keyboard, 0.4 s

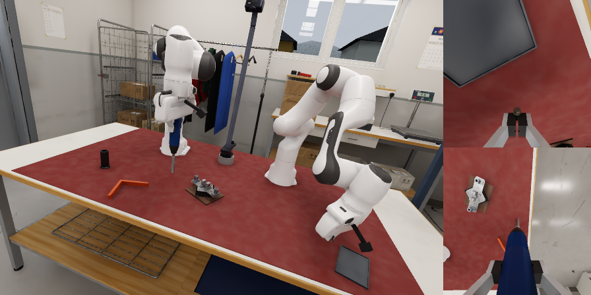R -132 213 722, 0 100 0, -31 0 -95, 34. L 452 501 597, -18 98 11, -87 -11 -47, 3. Camera 576, 5 35 94, 99 -13 0

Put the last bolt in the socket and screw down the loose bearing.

R> x10 L> a48 r12 w21 i13 q32 j2 x2
